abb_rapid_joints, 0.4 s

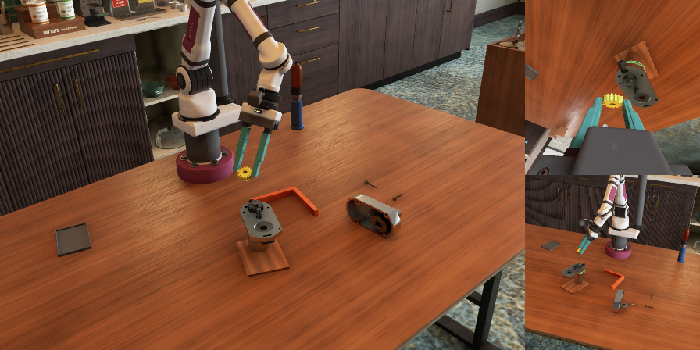R joints 0 19 110 -53 60 -113, 385 -116 200, 9 -47 -88, 88 46 -15, 33. Camera 1208 -676 737, -70 52 -49, 61 79 -5
MoveAbsJ [0.1,18.6,110.1,-53.2,60.0,-112.6], vmax, fine, tool0;
g_MoveTo 32.6;

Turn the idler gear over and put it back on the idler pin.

MoveAbsJ [0.3,18.7,122.0,-85.6,38.1,-76.7], vmax, fine, tool0;
g_MoveTo 0.3;
